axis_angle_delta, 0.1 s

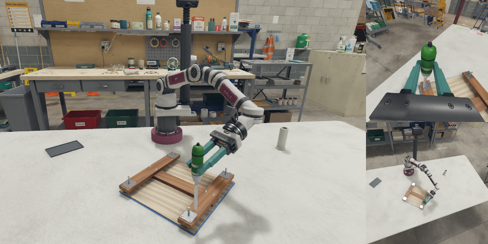R 608 40 961, 46 -79 -41, -87 -50 -1, 31. Camera 1093 -66 1278, -92 13 -36, 13 99 2

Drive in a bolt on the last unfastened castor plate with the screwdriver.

position: 0.1 -1.2 2.9; rotation: 0.24 -0.97 0.00 1.8; gripper: 0.0
